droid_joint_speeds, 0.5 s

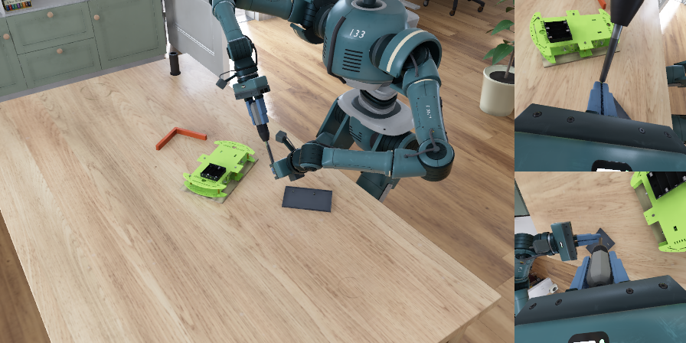R joints 107 28 -107 105 -66 50 57, 426 18 237, -1 50 -87, 17 -85 -49, 32. L joints 53 54 -70 106 -76 52 -55, 422 105 108, 1 -74 -68, -100 -2 1, 2. Torso joints 385. Base. Camera 1107 1067 1017, -43 -67 -61, -84 54 0

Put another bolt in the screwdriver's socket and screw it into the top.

[-0.10, 0.02, 0.13, -0.01, -0.10, 0.10, -0.87, 1.00, 0.01, -0.01, -0.01, -0.01, 0.00, 0.00, 0.00, 1.00, -0.001, 0.000, 0.000, 0.000]
